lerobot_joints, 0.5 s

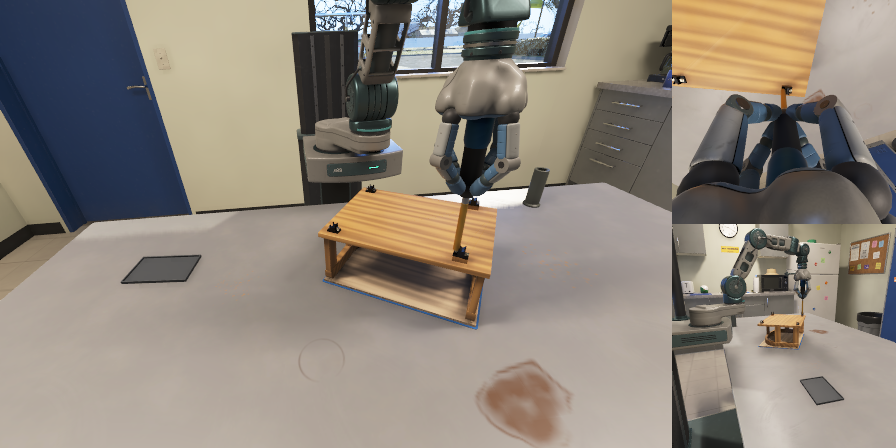R joints -25 20 22 81 -2 74 -10, 641 115 270, 5 1 -100, 96 29 5, 16, tips 0 -17 154, 17 0 155, 0 17 155, -17 0 155. Torso joints 582. Base. Camera 1024 -125 448, -86 10 -51, 14 99 -4
{"j1.pos": -25.4, "j2.pos": 20.1, "j3.pos": 22.5, "j4.pos": 80.9, "j5.pos": -1.7, "j6.pos": 73.9, "j7.pos": -9.9, "grip.pos": 10, "thumb_x.pos": 0.0, "thumb_y.pos": -17.5, "thumb_z.pos": 154.2, "index_x.pos": 17.2, "index_y.pos": 0.0, "index_z.pos": 154.6, "middle_x.pos": 0.0, "middle_y.pos": 17.5, "middle_z.pos": 154.6, "ring_x.pos": -17.0, "ring_y.pos": 0.0, "ring_z.pos": 154.7, "t1.pos": 581.9, "forward.pos": 0.0, "left.pos": 0.0, "turn_left.pos": 0.0}

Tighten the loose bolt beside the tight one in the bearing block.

{"j1.pos": -25.4, "j2.pos": 20.2, "j3.pos": 22.8, "j4.pos": 81.5, "j5.pos": -1.8, "j6.pos": 73.1, "j7.pos": -9.9, "grip.pos": 1, "thumb_x.pos": 1.0, "thumb_y.pos": 1.6, "thumb_z.pos": 142.4, "index_x.pos": -12.8, "index_y.pos": 0.0, "index_z.pos": 133.7, "middle_x.pos": 4.0, "middle_y.pos": -15.5, "middle_z.pos": 128.7, "ring_x.pos": 12.1, "ring_y.pos": 0.0, "ring_z.pos": 134.7, "t1.pos": 581.6, "forward.pos": 0.1, "left.pos": -0.1, "turn_left.pos": 0.0}
